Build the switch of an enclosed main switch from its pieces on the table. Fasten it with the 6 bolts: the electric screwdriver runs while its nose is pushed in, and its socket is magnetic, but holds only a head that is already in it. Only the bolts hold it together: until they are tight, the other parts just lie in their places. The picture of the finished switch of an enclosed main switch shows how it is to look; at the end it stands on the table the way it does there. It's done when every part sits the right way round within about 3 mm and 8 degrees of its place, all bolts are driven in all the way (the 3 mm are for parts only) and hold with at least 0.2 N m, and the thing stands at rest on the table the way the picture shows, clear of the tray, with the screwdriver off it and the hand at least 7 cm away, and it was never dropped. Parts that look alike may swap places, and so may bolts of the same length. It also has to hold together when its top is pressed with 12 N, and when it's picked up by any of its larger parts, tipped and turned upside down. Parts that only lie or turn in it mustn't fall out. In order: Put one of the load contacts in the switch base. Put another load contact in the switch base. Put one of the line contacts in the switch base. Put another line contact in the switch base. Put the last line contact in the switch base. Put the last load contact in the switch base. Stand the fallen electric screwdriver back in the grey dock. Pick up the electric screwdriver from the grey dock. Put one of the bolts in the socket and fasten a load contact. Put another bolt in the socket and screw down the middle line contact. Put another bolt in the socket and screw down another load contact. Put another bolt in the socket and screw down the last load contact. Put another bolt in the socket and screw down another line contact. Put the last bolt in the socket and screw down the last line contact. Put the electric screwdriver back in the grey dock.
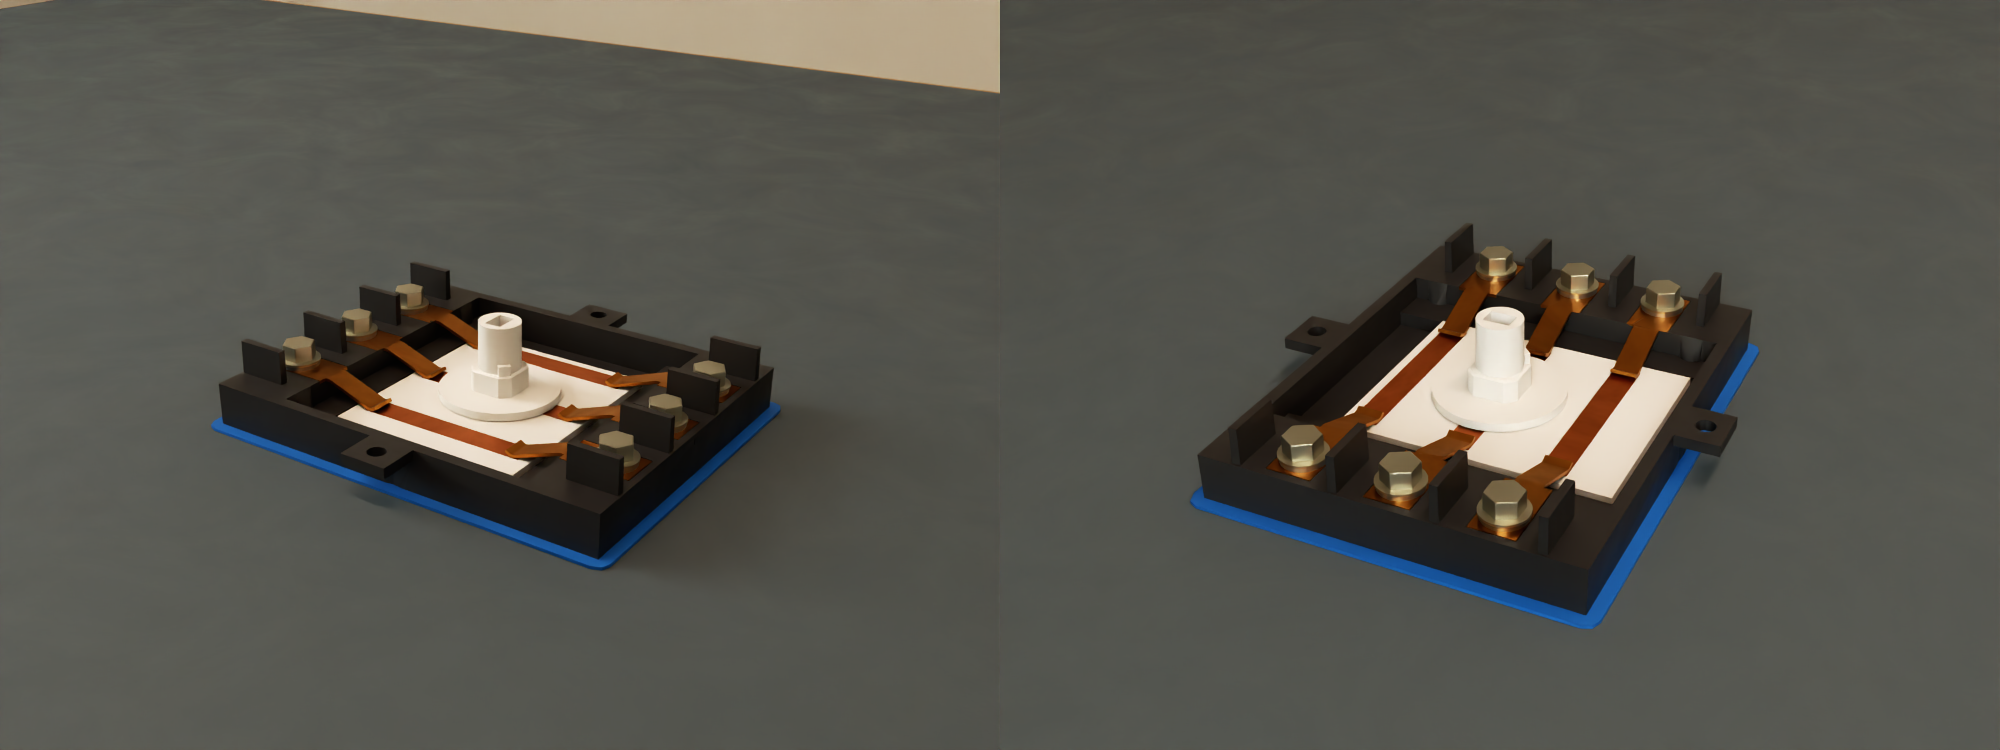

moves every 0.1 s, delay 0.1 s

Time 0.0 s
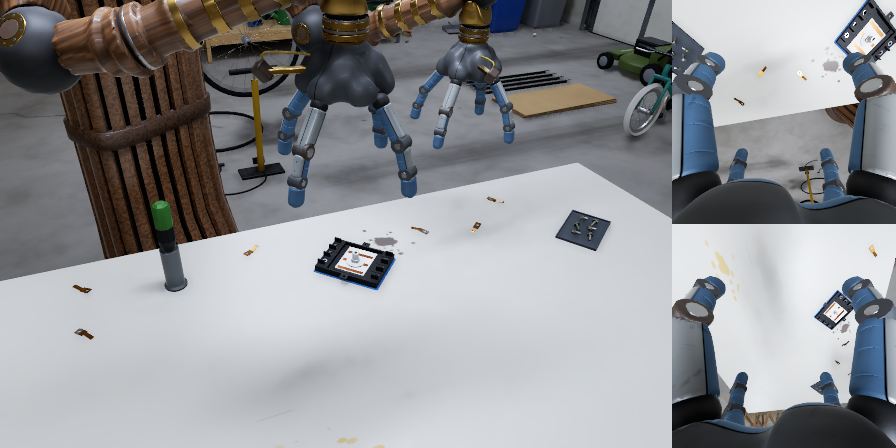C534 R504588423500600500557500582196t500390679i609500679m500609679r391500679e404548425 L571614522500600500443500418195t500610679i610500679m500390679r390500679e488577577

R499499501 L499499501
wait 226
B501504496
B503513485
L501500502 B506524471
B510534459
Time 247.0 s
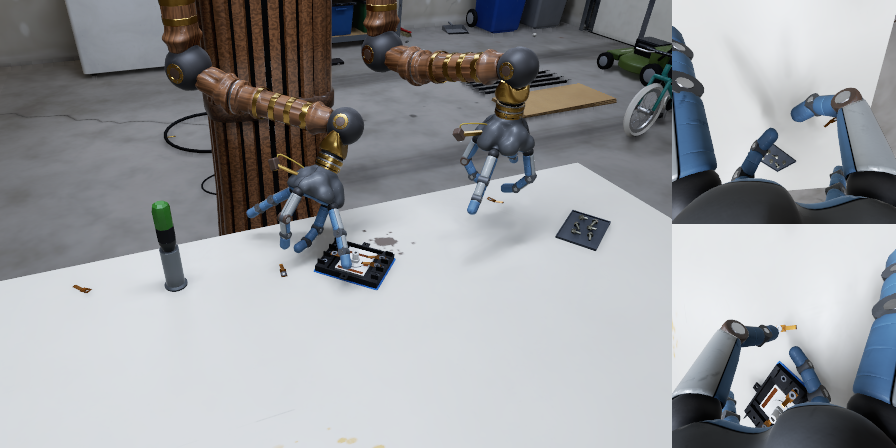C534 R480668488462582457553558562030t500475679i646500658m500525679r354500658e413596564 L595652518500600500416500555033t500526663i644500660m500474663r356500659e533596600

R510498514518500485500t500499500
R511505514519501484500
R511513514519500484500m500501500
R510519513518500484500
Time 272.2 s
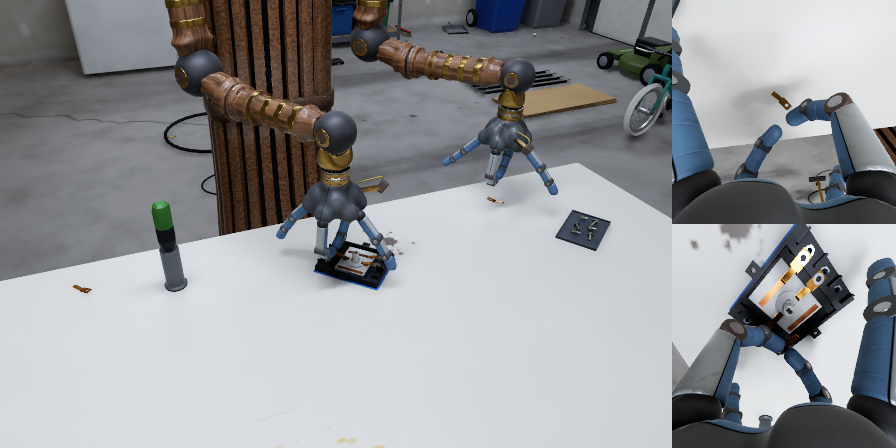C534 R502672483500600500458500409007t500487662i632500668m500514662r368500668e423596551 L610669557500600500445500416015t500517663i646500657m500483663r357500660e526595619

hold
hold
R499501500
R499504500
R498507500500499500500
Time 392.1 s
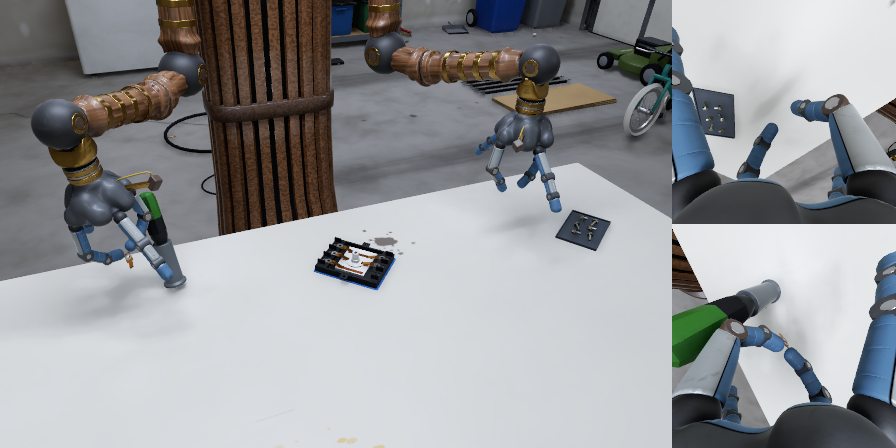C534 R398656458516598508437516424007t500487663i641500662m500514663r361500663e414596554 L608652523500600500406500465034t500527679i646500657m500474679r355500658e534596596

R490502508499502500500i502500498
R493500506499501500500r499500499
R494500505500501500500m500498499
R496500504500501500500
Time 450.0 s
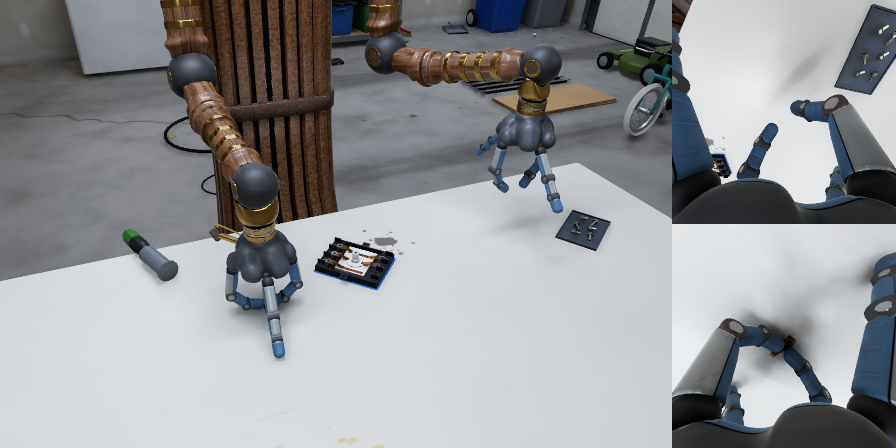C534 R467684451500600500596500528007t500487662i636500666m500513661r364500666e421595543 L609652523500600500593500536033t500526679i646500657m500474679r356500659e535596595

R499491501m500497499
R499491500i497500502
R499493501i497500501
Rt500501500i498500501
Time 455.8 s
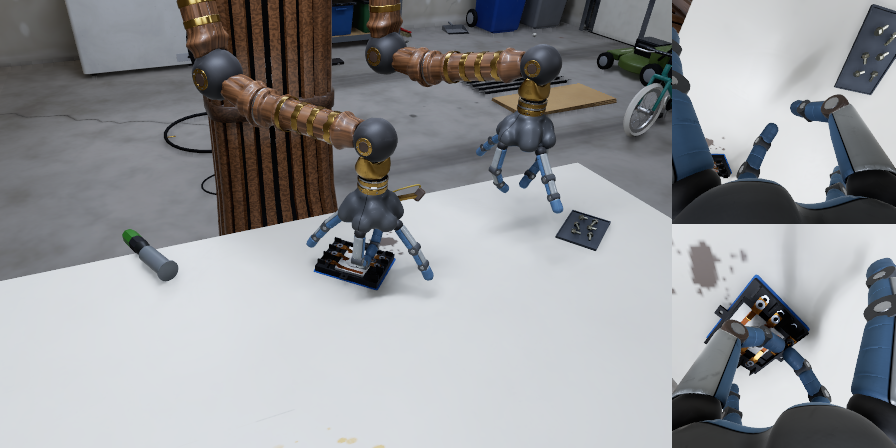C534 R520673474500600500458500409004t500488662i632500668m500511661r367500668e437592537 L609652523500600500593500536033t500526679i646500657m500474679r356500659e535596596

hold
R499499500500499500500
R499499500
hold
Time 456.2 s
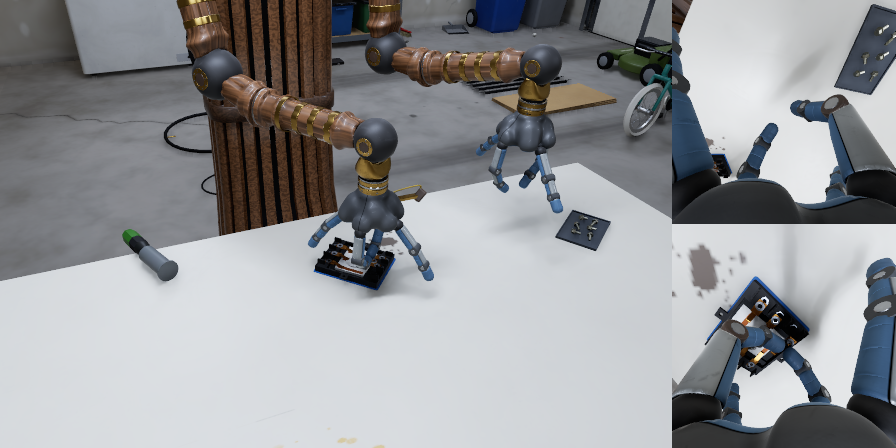C534 R520672474500600501458500409004t500488662i632500668m500511661r367500668e437592536 L609652523500600500593500536033t500526679i646500657m500474679r356500659e535596596

hold
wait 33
R499501500
R498503500
R498506500
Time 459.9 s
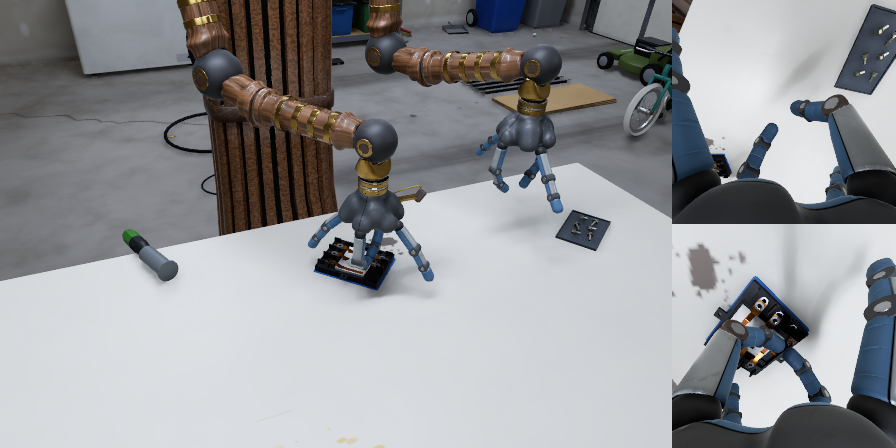C534 R520673474500600500458500409004t500488662i632500668m500511661r367500668e437592536 L609652523500600500593500536033t500526679i646500657m500474679r356500659e535596596

R498509500500501500500
R499510500
R500509500
R499508501
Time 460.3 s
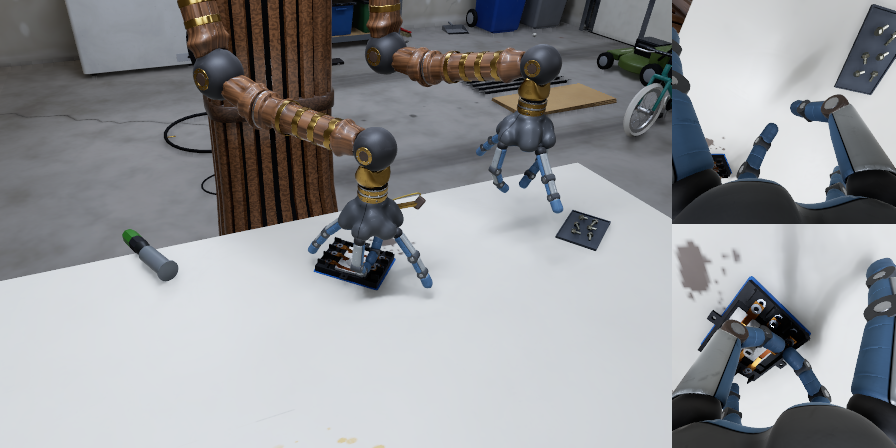C534 R520678474500600501457500409004t500488662i632500668m500511661r367500668e438591536 L609652523500600500593500536033t500526679i646500657m500474679r356500659e535596596

R499505501
R499503501
R499502500
R499502500
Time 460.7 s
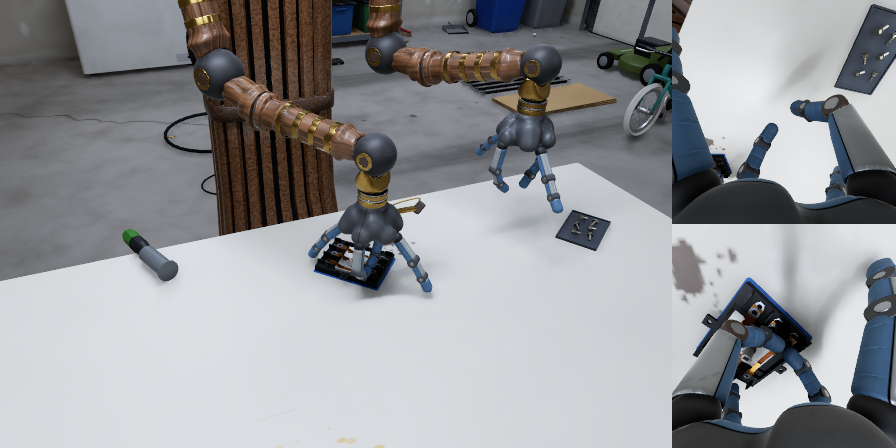C534 R520680474500600501458500409004t500488662i632500668m500511661r367500668e438591535 L609652523500600500593500536033t500526679i646500657m500474679r356500659e535596596

R499502501m500499499
Ri503500498m500499500r498500499
Rt500499500i508500494m500501500r493500495
Rt500498501i513500490m500501501r489500492
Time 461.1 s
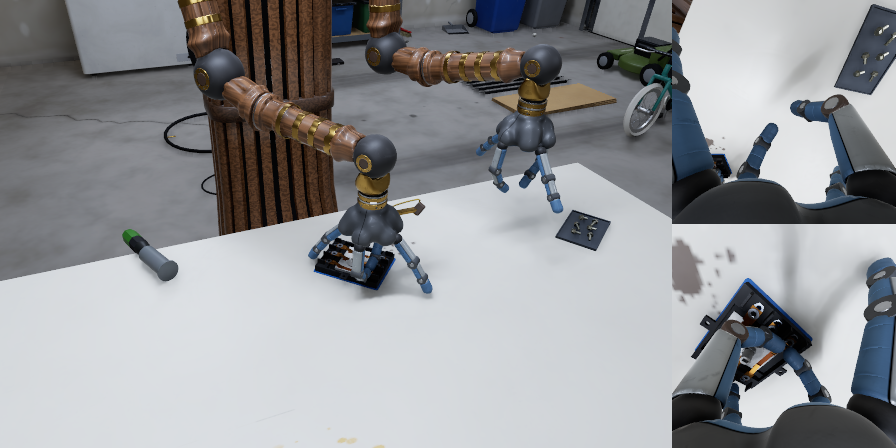C534 R520680474500600501458500409004t500488662i634500667m500512662r365500666e438591535 L609652523500600500593500536033t500526679i646500657m500474679r356500659e535596596

Ri512500491m500502501r489500491
Rt500497502m500503502
R498499500t500497502m499504502
Rt500496502m499505502
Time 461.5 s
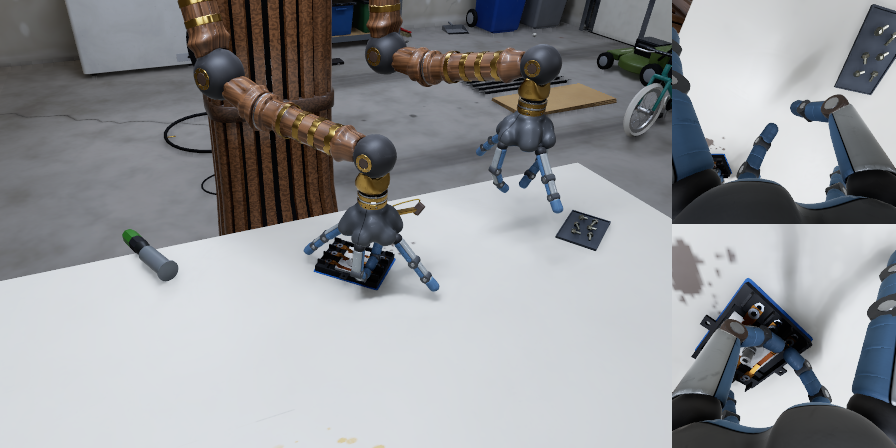C534 R520680474500600501458500409007t500487662i645500659m500513662r355500658e438591536 L609652523500600500593500536033t500526679i646500657m500474679r356500659e535596595

R499500500
Rt500494501m500506501
Ri502500498m500506501
Rt500495501
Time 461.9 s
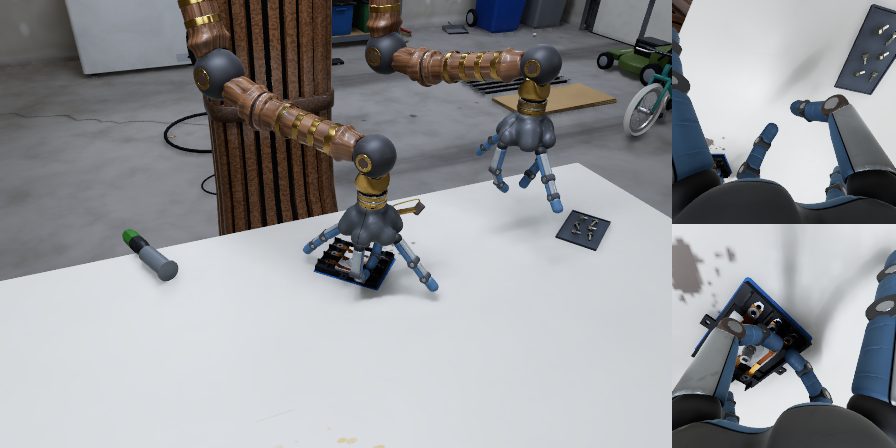C534 R520680474500600501458500409015t500482662i644500659m500517662r354500657e438591535 L609652523500600500593500536033t500526679i646500657m500474679r356500659e535596595

Rt500496501m500505501
R500499501i502500498
R500498501t500501500i500500499m500498499r502500502
R499495500t500503499i498500501r505500505
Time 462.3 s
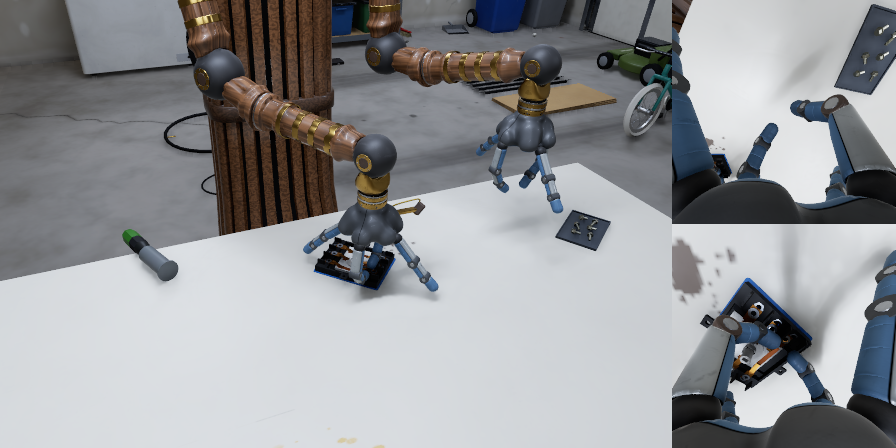C534 R520680474500600501458500409022t500480663i643500660m500521663r354500658e438591535 L609652523500600500593500536033t500526679i646500657m500474679r356500659e535596595

R499491500t500503499i499500501m500495498r506500505
R499484500t500501499i503500497m500498499r504500503
R499477501t500499500i505500496m500501500r499500499
R500475501t500492501i505500496m500508502r495500495
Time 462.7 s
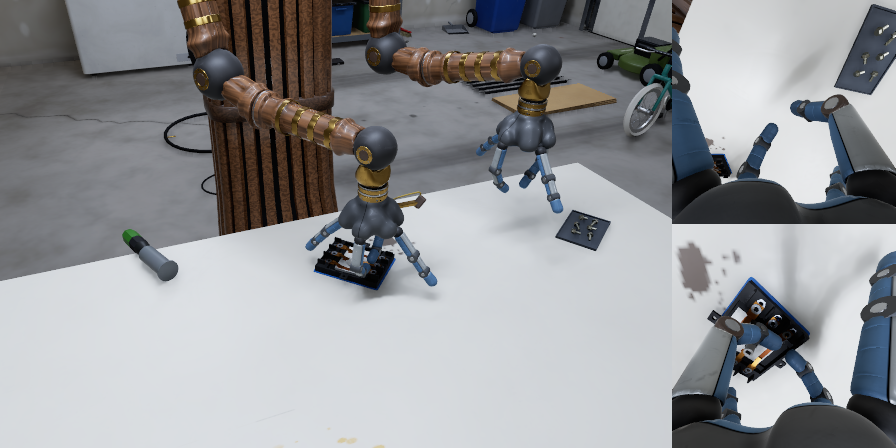C534 R520673474500600500458500409015t500482662i640500663m500517661r360500662e437592536 L609652523500600500593500536033t500526679i646500657m500474679r356500659e535596596

R499478500t500491501i505500496m500510502r495500495
R499486500i505500496
R499494500
R498498501r499500500
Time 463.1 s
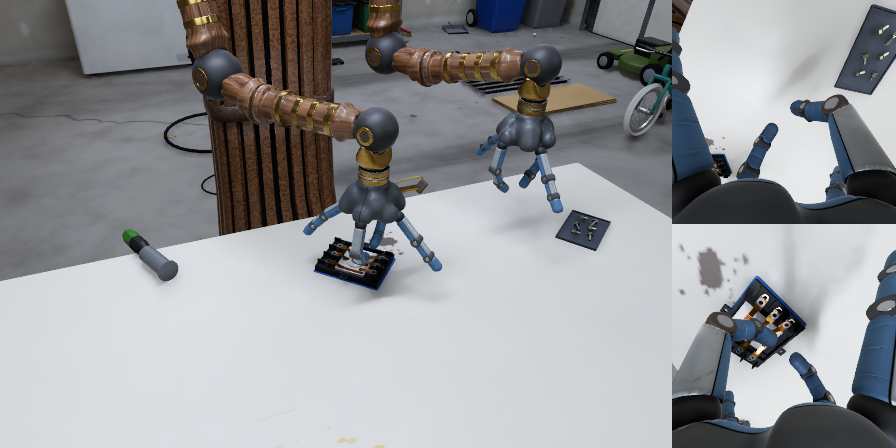C534 R520667474500600500458500409033t500474663i645500659m500526663r355500657e437592536 L609652523500600500593500536033t500526679i646500657m500474679r356500659e535596595

Rr500500501
Ri502500498r500500501
hold
hold
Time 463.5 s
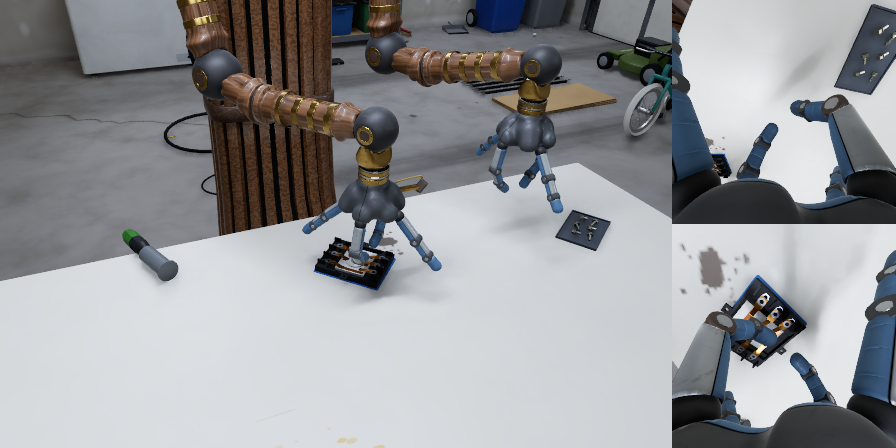C534 R520667474500600501458500409034t500473663i644500659m500527663r354500658e437592537 L609652523500600500593500536033t500526679i646500657m500474679r356500659e535596595

hold
Ri503500497
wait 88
B499500500
B493500500
B482500500
B469500500
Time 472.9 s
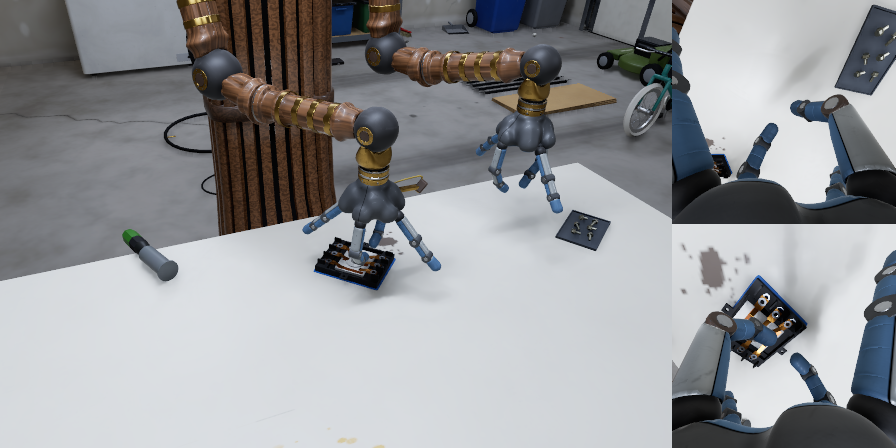C534 R520667475500600501458501409034t500473663i644500660m500527663r354500658e436592540 L608652525500600500593500536033t500526679i646500657m500474679r356500659e533596599

B457500500
B448500501
B442500501
B439500500
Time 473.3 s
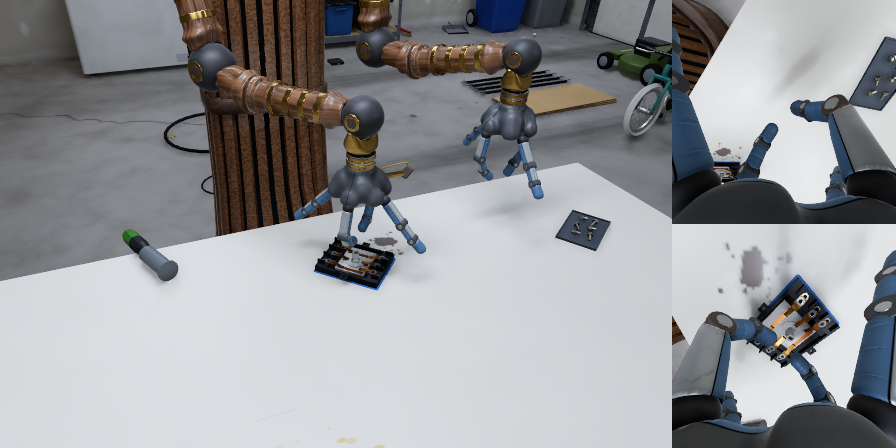C534 R512667495500600501458500409034t500473663i644500660m500527663r354500658e428592561 L601652545500600500593500536033t500526679i646500657m500474679r356500659e525596620

B439500500
B443500501
B449500501
B456500500
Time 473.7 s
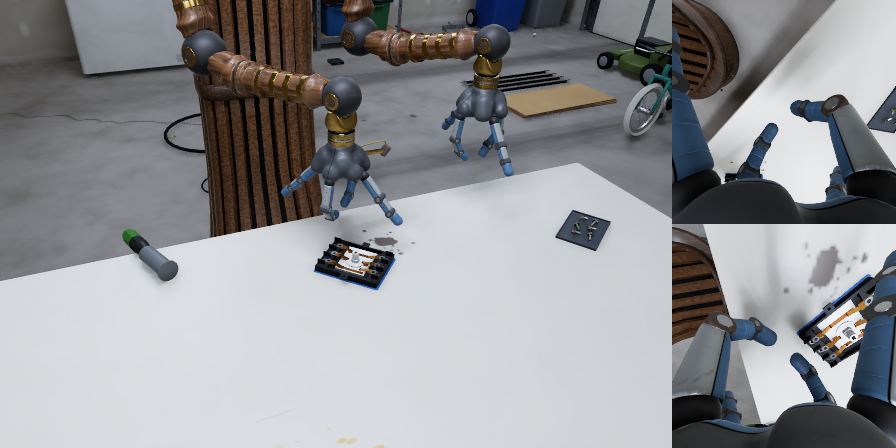C534 R503667520500600500458500409034t500473663i644500660m500527663r354500658e419592584 L592652570500600500593500536033t500526679i646500657m500474679r356500659e516596644

B466500500
B479500500
B492500500
hold
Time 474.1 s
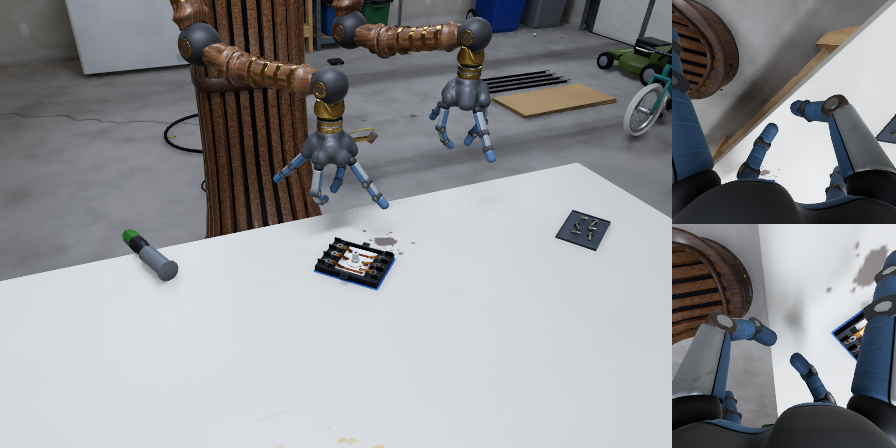C534 R498666532500600500458500409034t500473663i644500660m500527663r354500658e415592594 L587652582500600499593500536033t500526679i646500657m500474679r356500659e513596653

hold
hold
hold
hold
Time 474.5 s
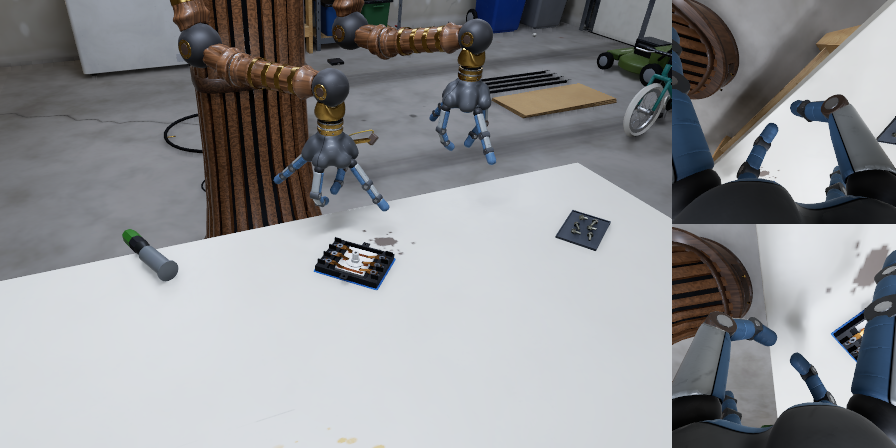C534 R499667531500600501458501409034t500473663i644500660m500527663r354500658e415592594 L587652580500600500593500536033t500526679i646500657m500474679r356500659e513596653

hold
hold
hold
hold
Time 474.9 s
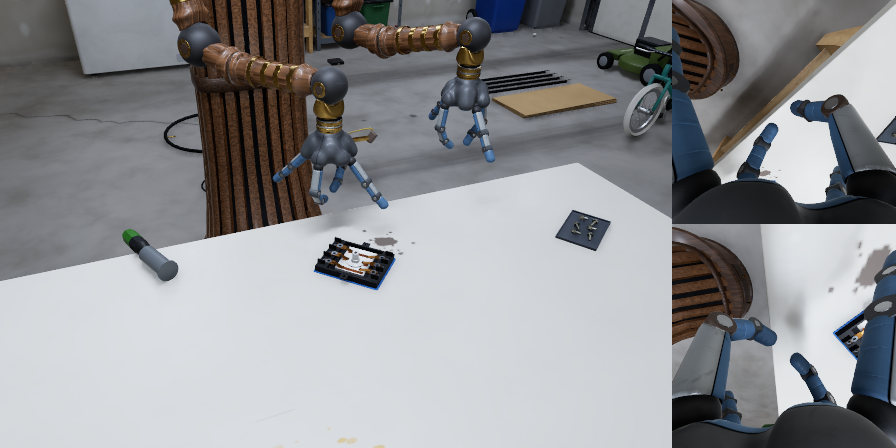C534 R499667532500600500458500409034t500473663i644500660m500527663r354500658e415592594 L587652581500600500593500536033t500526679i646500657m500474679r356500659e513596653

hold
hold
hold
hold
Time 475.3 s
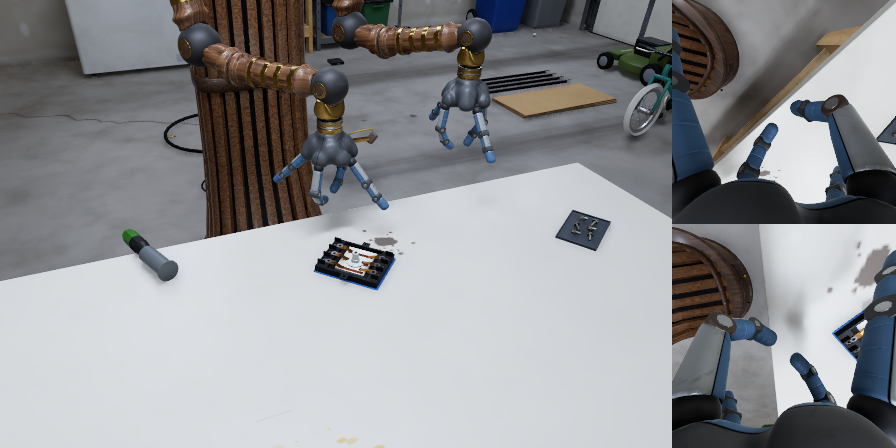C534 R499667531500600501458500409034t500473663i644500660m500527663r354500658e415592594 L587652581500600500593500536033t500526679i646500657m500474679r356500659e513596653

Rt500498502m500502501
Rt500484511m500516510
Rt500458519m500545519
Rt500434516m500565516
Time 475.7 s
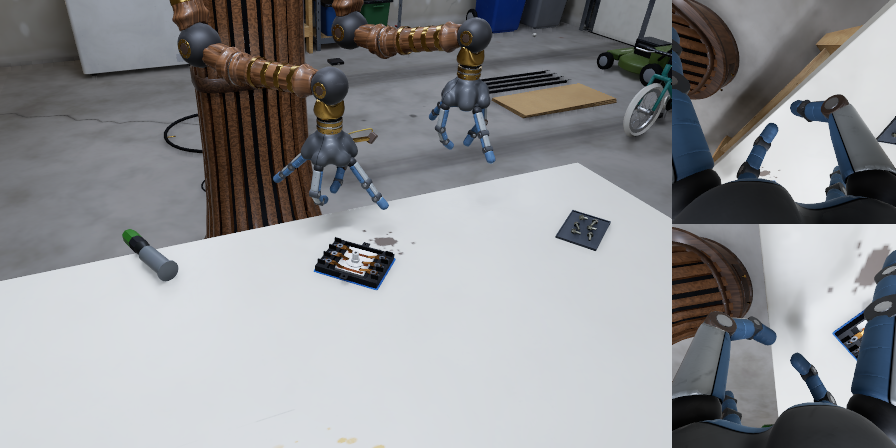C534 R499667531500600501458500409050t500465669i644500660m500535669r354500658e415592594 L587652581500600500593500536033t500526679i646500657m500474679r356500659e513596653

Rt500439506m500563506
Rt500459498m500541498
Rt500479496m500523496
hold
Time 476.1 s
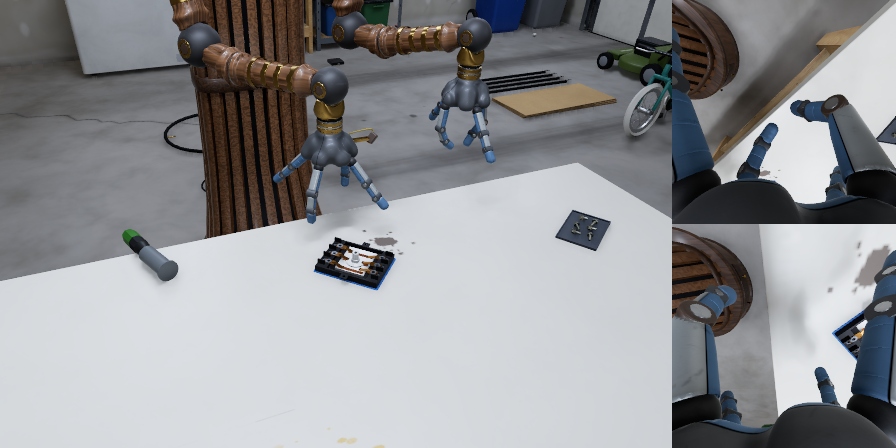C534 R499667531500600501458500409187t500396681i644500660m500602680r354500658e415592594 L587652581500600500593500536033t500526679i646500657m500474679r356500659e513596653

hold
Rt500498499
Rt500500499
Rt500501500
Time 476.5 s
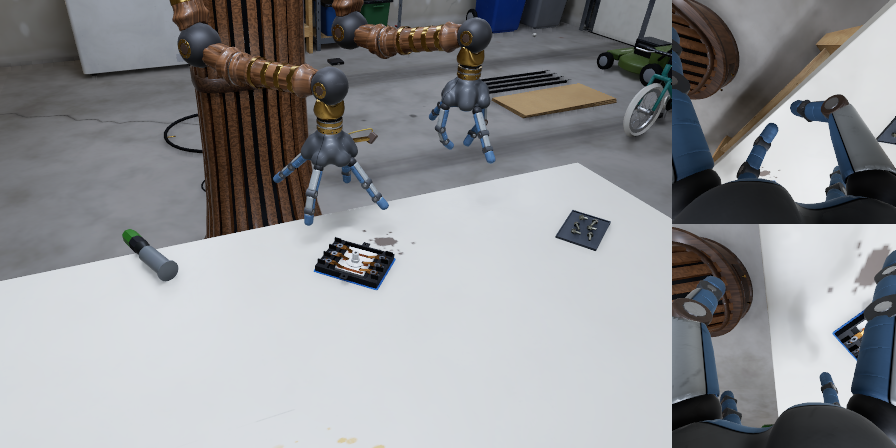C534 R499667531500600501458500409196t500390679i644500660m500609679r354500658e415592594 L587652581500600500593500536033t500526679i646500657m500474679r356500659e513596653

hold
hold
hold
Rt500499500
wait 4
Rt500502500i502500498
R495498500t500503501m500497501
R489497499499501499500t500507502i499500500m500491503r503500502
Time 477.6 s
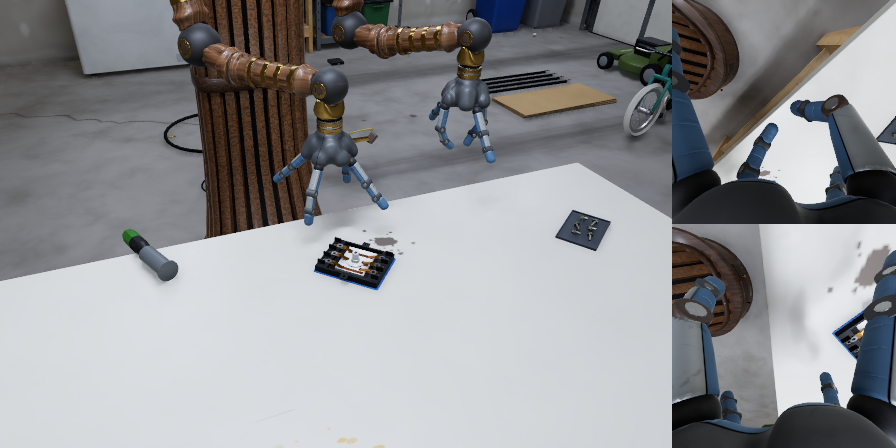C534 R498667531500600501458500409196t500391679i643500660m500609679r354500658e415592594 L587652581500600500593500536033t500526679i646500657m500474679r356500659e513596653

R480495497498502498500t500514504i498500502m500478506r505500504
R470493496498503498500t500525505i496500503m500463506r507500506
R461491495497504497500t500523504i494500504m500466504r508500506
R453491493497505497500t500523501i494500505m500465499r508500506
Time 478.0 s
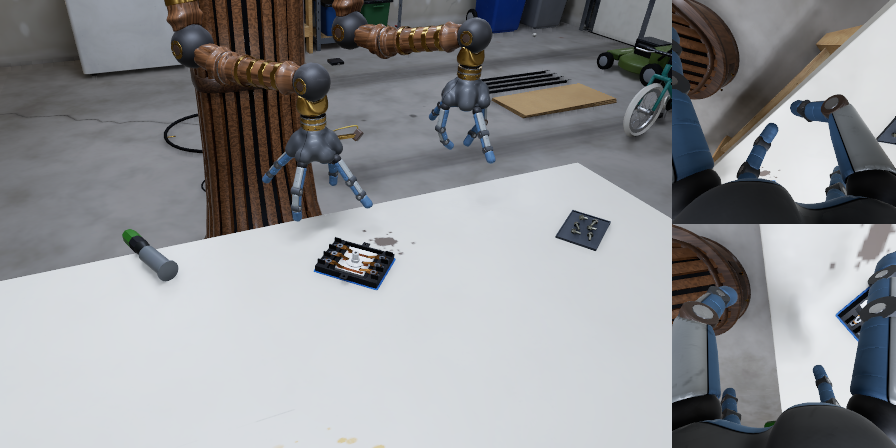C534 R486664529504600497454499411143t500414684i635500667m500576686r361500663e406595602 L587652581500600500593500536033t500526679i646500657m500474679r356500659e513596653

R448492493497505497500t500510499i494500504m500485498r508500506
R447492493496505497500t500515497m500482495r508500505
R448493493496505497500t500498495i515500488m500516495r488500490
R448495492496505496500t500497496m500516496r487500490
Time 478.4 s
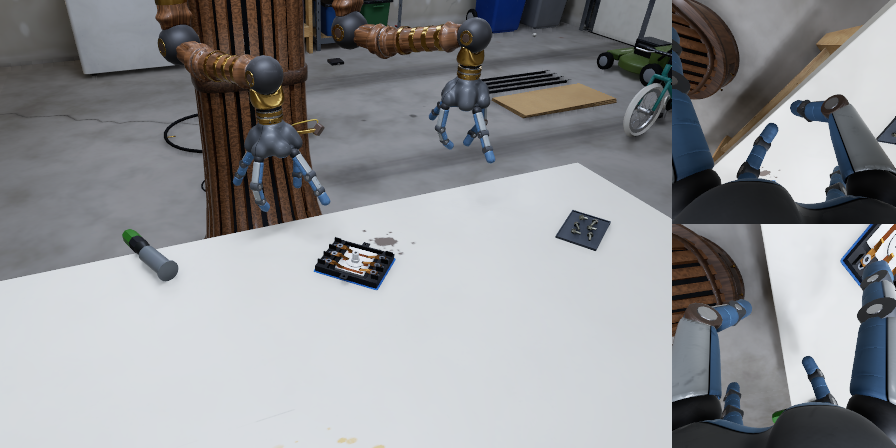C534 R463660525509599491447497415106t500431682i632500669m500557682r368500669e395596616 L587652581500600500593500536033t500526679i646500657m500474679r356500659e513596653

R448496491496505496500t500498497m500515497r486500489
R449496491497505497500
R449497492497505497500t500501499m500502499
R447499493497505496500t500501500i501500499m500499500r498500498
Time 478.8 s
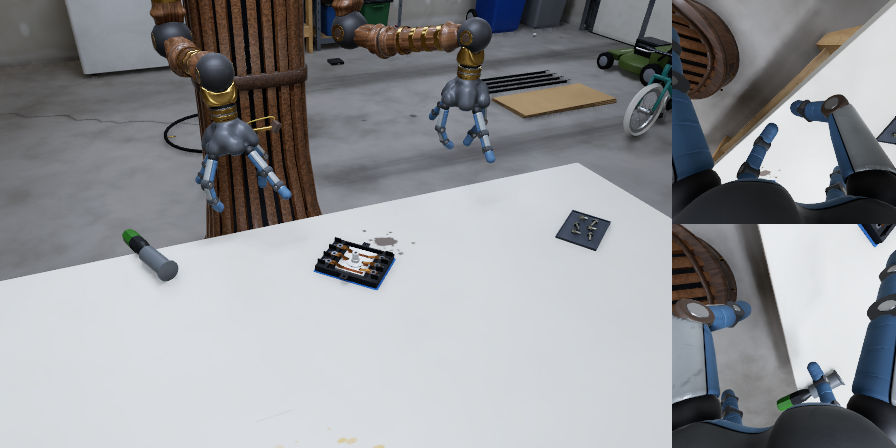C534 R441658521514598486440497420124t500428679i645500658m500572679r358500661e388596627 L587652581500600500593500536033t500526679i646500657m500474679r356500659e513596653

R447500493497505496500m500499500
R448500492497505496500t500509499i499500501m500488499r497500498
R449500491496505496500t500516498i496500504m500477497r501500501
R449501492496505496500t500527495i493500506m500463492r505500504
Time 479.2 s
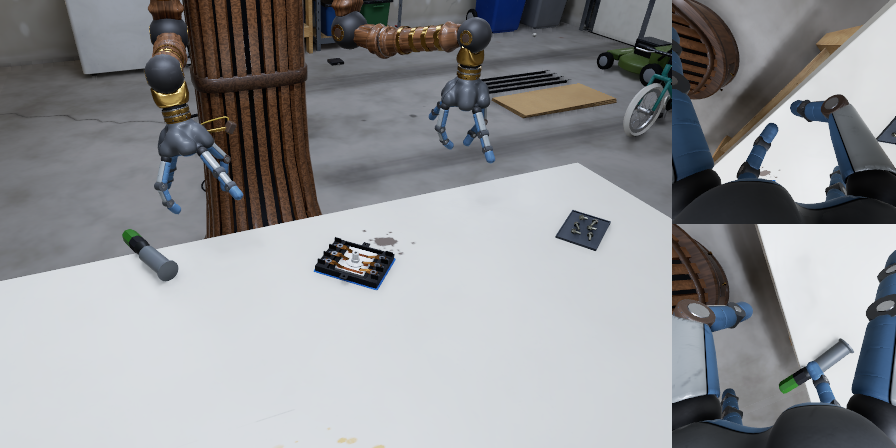C534 R418658517520596479434498425107t500436678i644500660m500562678r357500660e386595634 L587652581500600500593500536033t500526679i646500657m500474679r356500659e513596653

R450503493497505496500t500525495i491500508m500467492r508500506
R450504493497505496500t500527492i492500506m500467488r508500506
R450505493497505496500t500517496i492500506m500482495r508500506
R451505491497505495500t500488506i510500491m500515509r490500492
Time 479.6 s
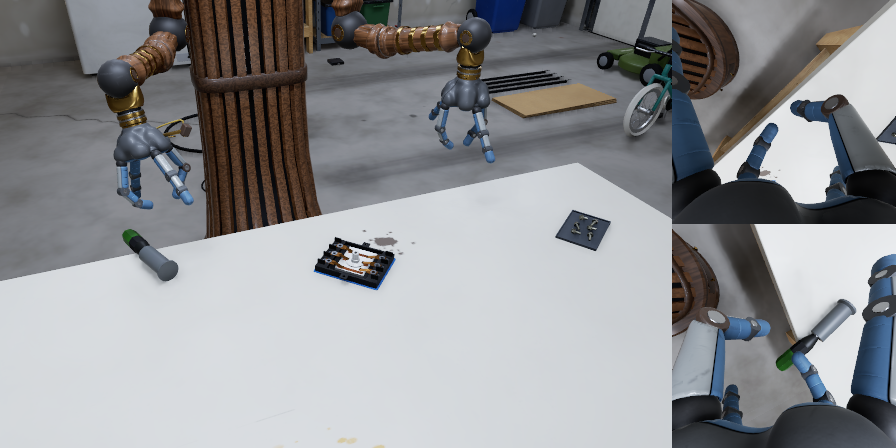C534 R395660513525593474429499430037t500467670i634500667m500524667r366500667e385595636 L587652581500600500593500536033t500526679i646500657m500474679r356500659e513596653

R457505491498504496500t500487509
R464506494498504497500t500489506i510500492m500520509r491500492
R474505497498503498500t500500501i505500495r495500496
R485503499t500503499
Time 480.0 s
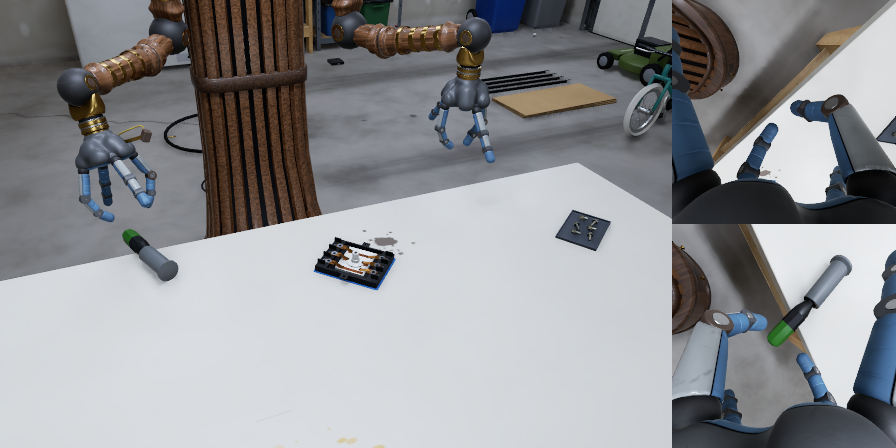C534 R379663510529591470425502434070t500455679i646500658m500544679r356500659e386595632 L587652581500600500593500536033t500526679i646500657m500474679r356500659e513596653

R492501501500501500500
Ri504500496
Rt500499500i505500496
hold
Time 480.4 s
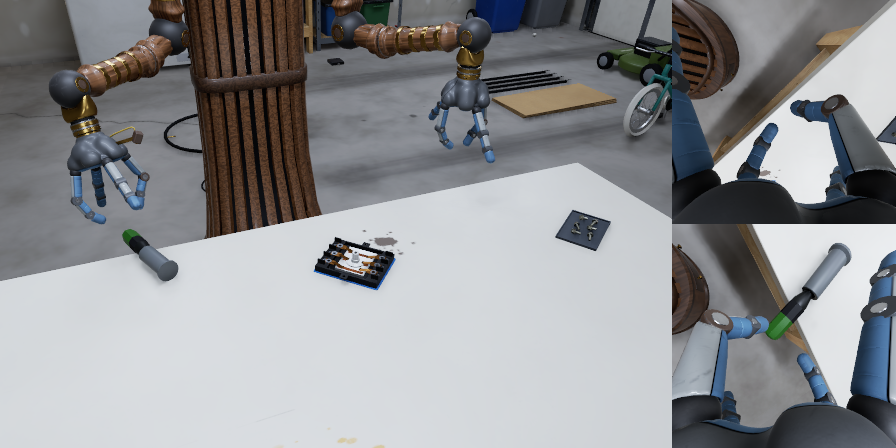C534 R377663510529591469425502434069t500457678i642500661m500545679r354500657e386595631 L587652581500600500593500536033t500526679i646500657m500474679r356500659e513596653

Ri505500496
Ri501500499
hold
Ri500500499
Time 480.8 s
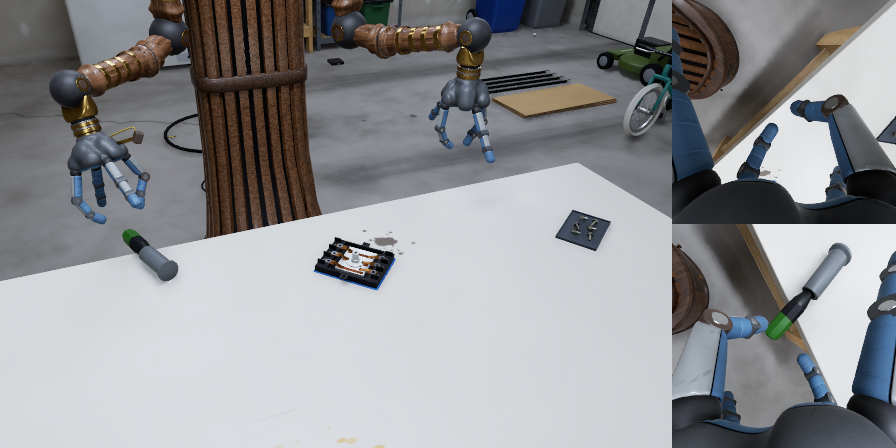C534 R377663510529591469425502434070t500456678i645500659m500545679r354500657e386595631 L587652581500600500593500536033t500526679i646500657m500474679r356500659e513596653

hold
Ri503500497
hold
hold
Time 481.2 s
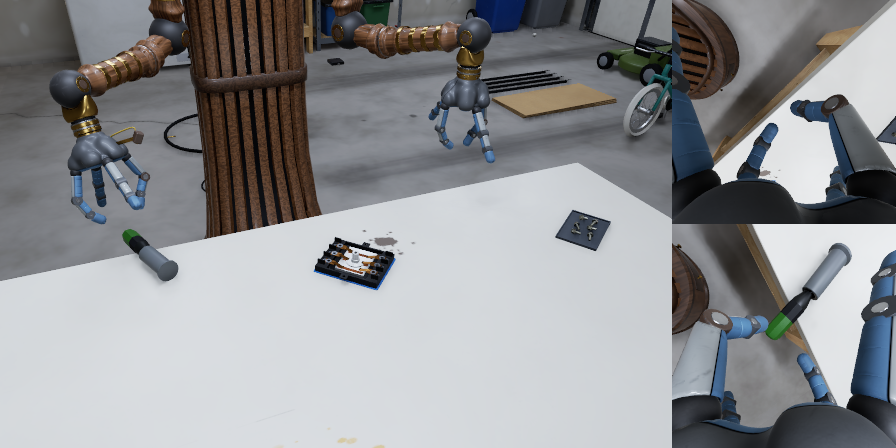C534 R378663510529591469425502434070t500456678i643500661m500545679r354500657e386595631 L587652581500600500593500536033t500526679i646500657m500474679r356500659e513596653

hold
Ri504500496
Ri504500496
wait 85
R500500500
R501504500499500499500
R502509501
R503514500499501498500
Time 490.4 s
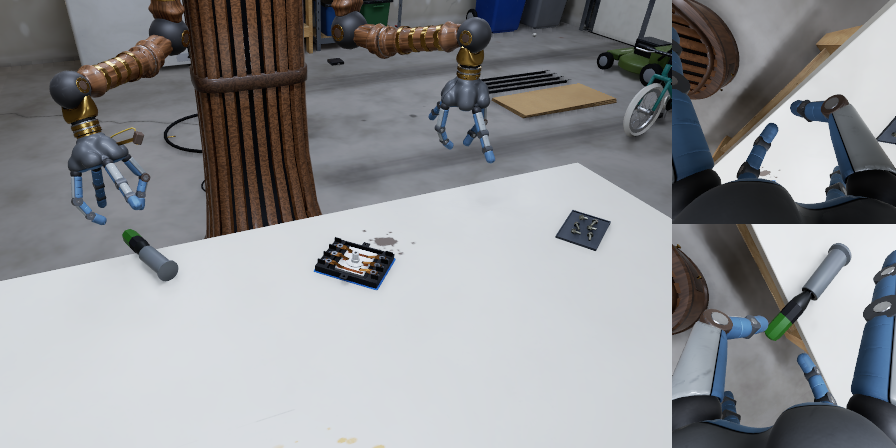C534 R378665509530590469425502434070t500456678i643500660m500545679r354500657e386595631 L587652581500600500593500536033t500526679i646500657m500474679r356500659e513596653

R504518499498501498500
R505519498498500498500
R505518498498500498500
R504516497
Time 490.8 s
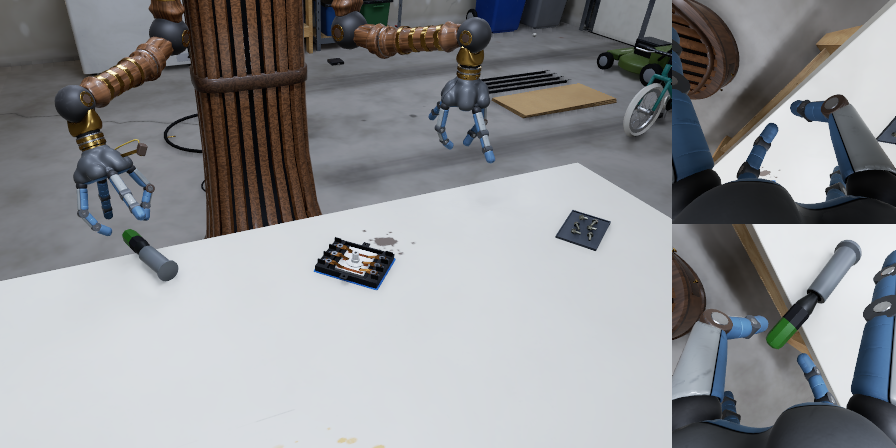C534 R380673508533589467424503435070t500456678i643500660m500545679r354500657e387595631 L587652581500600500593500536033t500526679i646500657m500474679r356500659e513596653

R504514496
R504510496
R503506497
R501504499
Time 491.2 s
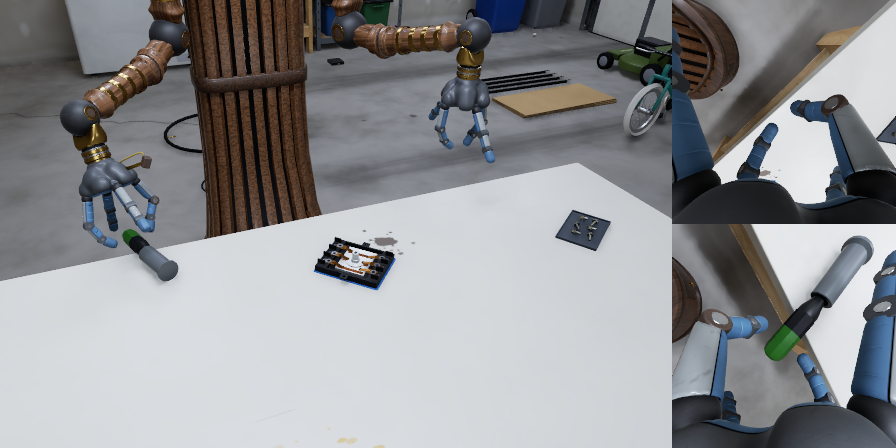C534 R382678506533588466424503435070t500456678i643500660m500545679r354500657e387596628 L587652581500600500593500536033t500526679i646500657m500474679r356500659e513596653

R500503500
R500502500
hold
hold
